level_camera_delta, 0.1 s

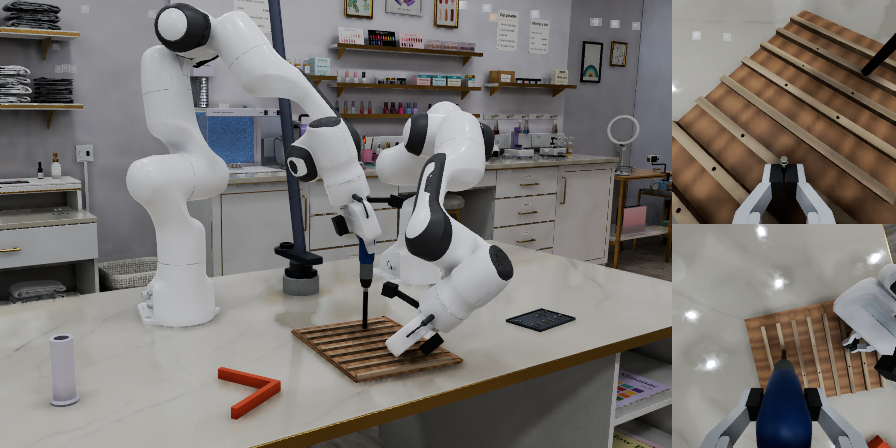R 71 302 1460, 33 94 10, 24 1 -97, 35. L 128 477 1317, -64 70 33, 46 0 89, 2. Camera 509, 0 17 98, 100 -1 0

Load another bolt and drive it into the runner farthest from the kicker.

R500503500500501500466 L500505501500500500501
